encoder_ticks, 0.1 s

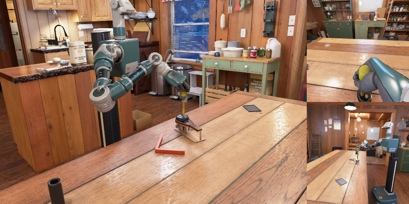R joints 41 49 -38 131 36 -84 97, 518 -103 222, 27 53 -81, 88 -47 -2, 0, tips 12 40 123, 22 47 124, 7 48 122, -10 44 55, -22 42 51. Torso joints 656. Base. Camera 966 -1267 558, -46 83 -30, 88 47 -4
2516,2608,1619,3543,2455,1092,3154,0,12,40,123,22,47,124,7,48,122,-10,44,55,-22,42,51,656,0,0,2048

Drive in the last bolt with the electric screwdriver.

2509,2609,1617,3542,2450,1098,3155,0,9,65,112,19,34,117,4,39,116,-10,44,57,-21,42,51,656,0,0,2048
